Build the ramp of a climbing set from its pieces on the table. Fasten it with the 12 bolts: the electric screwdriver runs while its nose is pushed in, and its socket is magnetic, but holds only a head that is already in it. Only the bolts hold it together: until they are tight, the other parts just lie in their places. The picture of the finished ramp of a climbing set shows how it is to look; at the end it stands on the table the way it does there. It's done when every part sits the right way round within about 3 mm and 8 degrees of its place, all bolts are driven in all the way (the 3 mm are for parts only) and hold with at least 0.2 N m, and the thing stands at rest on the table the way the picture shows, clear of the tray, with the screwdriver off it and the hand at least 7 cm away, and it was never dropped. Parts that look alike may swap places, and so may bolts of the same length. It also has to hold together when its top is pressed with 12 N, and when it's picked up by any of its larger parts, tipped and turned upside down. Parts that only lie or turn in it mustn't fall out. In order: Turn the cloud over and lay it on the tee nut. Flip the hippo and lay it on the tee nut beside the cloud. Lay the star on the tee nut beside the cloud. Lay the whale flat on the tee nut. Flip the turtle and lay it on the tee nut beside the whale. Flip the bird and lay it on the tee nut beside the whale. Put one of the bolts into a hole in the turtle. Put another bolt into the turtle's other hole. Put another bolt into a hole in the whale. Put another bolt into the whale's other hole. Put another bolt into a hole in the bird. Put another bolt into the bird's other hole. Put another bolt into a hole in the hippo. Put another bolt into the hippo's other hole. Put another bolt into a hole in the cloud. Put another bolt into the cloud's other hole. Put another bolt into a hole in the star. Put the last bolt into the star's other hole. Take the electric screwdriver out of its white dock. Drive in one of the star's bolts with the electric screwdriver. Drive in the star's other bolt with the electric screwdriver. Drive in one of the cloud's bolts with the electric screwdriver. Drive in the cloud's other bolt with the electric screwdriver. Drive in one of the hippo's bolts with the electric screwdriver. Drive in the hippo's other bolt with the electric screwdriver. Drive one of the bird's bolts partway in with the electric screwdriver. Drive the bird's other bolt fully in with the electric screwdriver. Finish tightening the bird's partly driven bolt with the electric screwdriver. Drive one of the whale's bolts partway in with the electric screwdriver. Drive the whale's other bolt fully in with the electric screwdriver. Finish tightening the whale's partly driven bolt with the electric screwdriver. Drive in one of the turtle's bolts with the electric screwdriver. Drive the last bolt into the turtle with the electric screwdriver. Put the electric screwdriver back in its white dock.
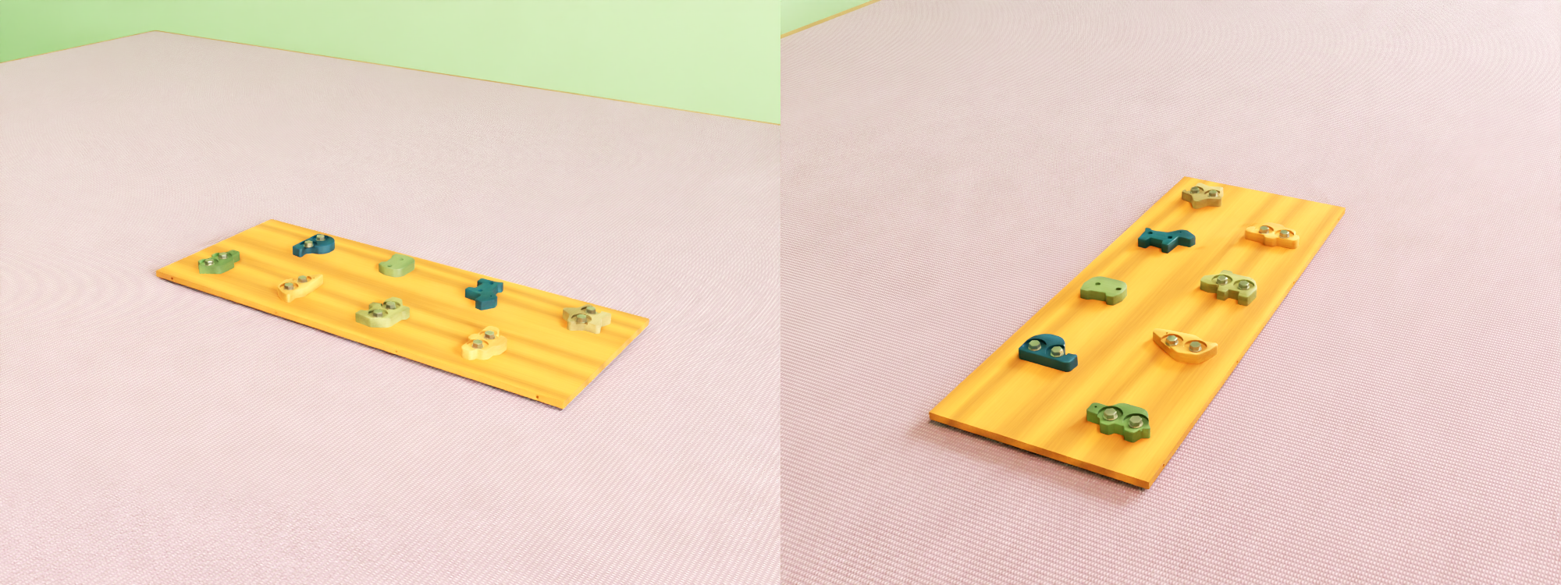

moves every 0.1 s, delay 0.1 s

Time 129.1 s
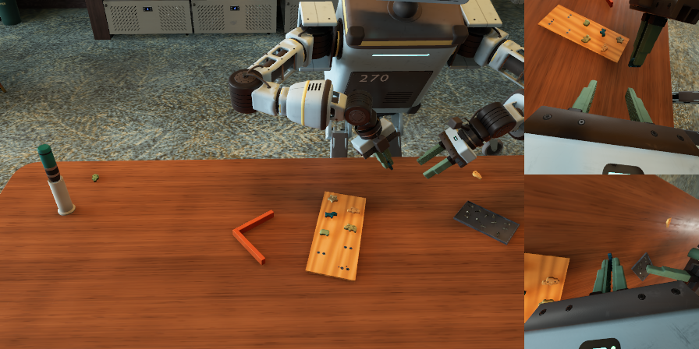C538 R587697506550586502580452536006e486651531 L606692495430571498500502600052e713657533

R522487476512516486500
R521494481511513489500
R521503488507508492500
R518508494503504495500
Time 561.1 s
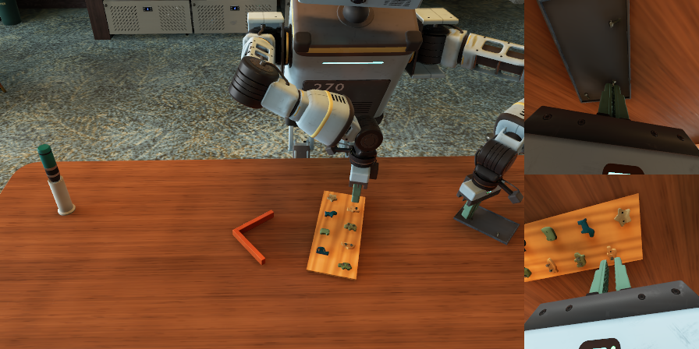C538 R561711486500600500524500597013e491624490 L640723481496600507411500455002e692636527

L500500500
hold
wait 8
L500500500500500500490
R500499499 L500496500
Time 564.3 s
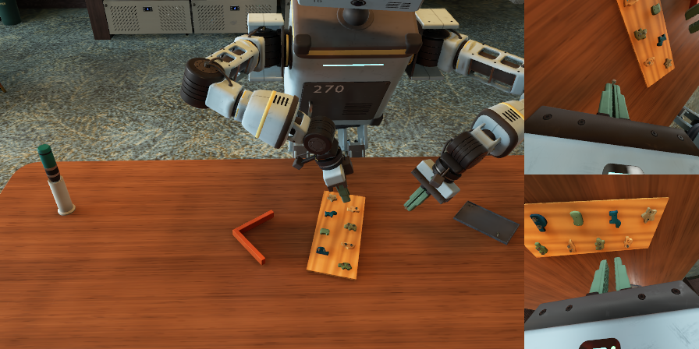C538 R552701474541591500504498600013e459628498 L593709474451587501450471581002e682642515

R495494495499497494500 L470496496485521509500
R496495494499497493500 L471497497485520508500
R498496494499498494500 L472495496485518508500
R503498495499498495500 L473496497487514506500
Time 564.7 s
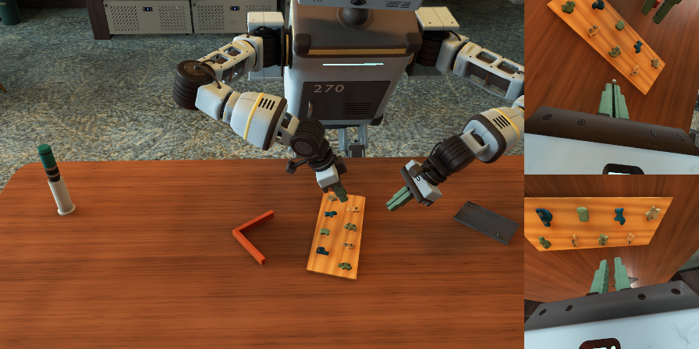C538 R550698472550587501500499600013e454631501 L580707472440580500481486597002e677646511

R510501497499499496500 L475497497491510504500
R516505500 L477498497495505503500e486500489
R519506501 L480499499
R515505500 L485499500
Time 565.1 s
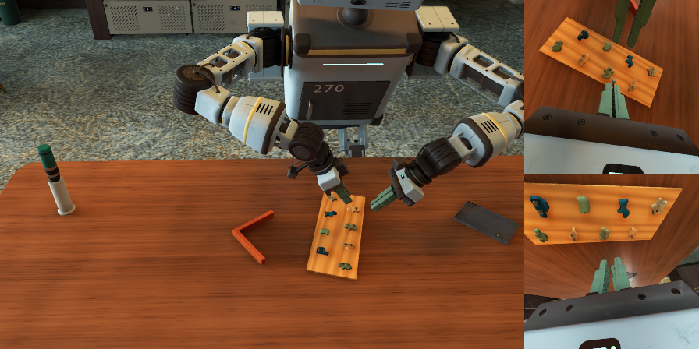C538 R553698471554584501498500600013e455634500 L570706471435576499497499600002e671648507

R510504500 L491500500500500500500
R505502501 L496501500
hold
L500500500
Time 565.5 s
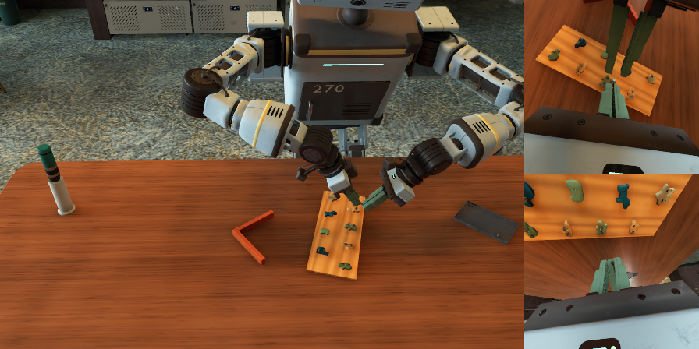C538 R559700471554584501498500600013e459635498 L564706471434575499498500600002e668648505

hold
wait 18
R501502500
R502505500500499500500
R504507500
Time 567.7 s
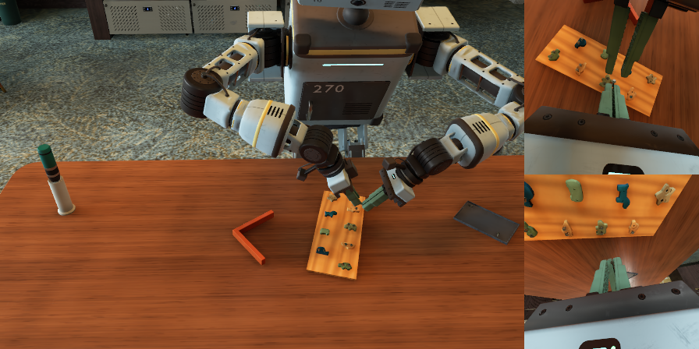C538 R559700471554584501498500600013e459635498 L564706471434575499498500600002e668648505

R505507500501500500500
R504506500
R502504500
R501502500
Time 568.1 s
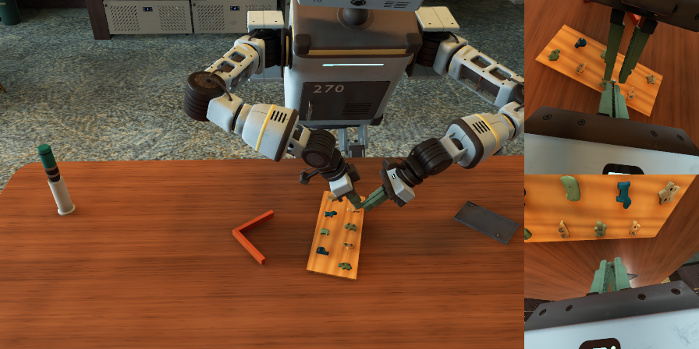C538 R560703471554584502498499600013e461637497 L564706471434575499498500600002e668648505

hold
hold
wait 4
R500500500500500500488
hold
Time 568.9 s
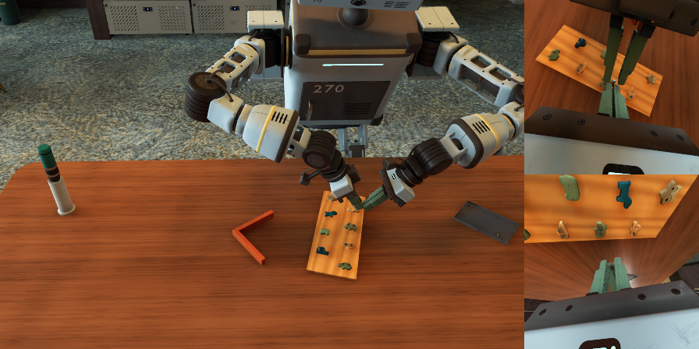C538 R561704471554584502498499600013e461637497 L564706471434575499498500600002e668648505

hold
hold
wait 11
L500500500500500500515
L500500500500500500508
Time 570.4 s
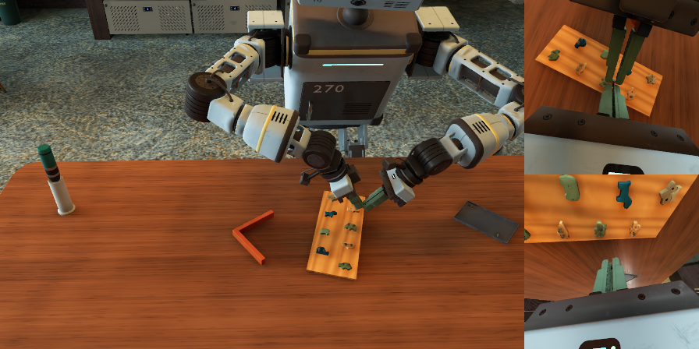C538 R561704471554584502498499600006e461637497 L564706471434575499498500600003e668648505

hold
L501500500
R499499500 L502500499
R497495500 L507500500
